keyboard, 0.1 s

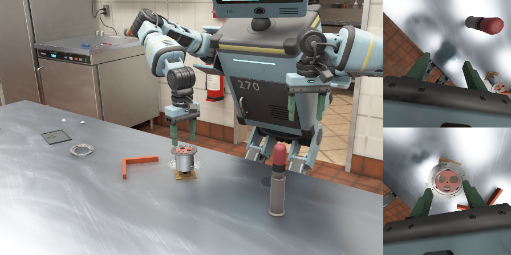R -42 497 1253, 0 100 1, -79 1 -61, 62. L 310 369 1081, -1 100 0, -100 -1 -4, 68. Base. Camera 630, -1 34 94, 100 3 0

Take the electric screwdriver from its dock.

R> r3
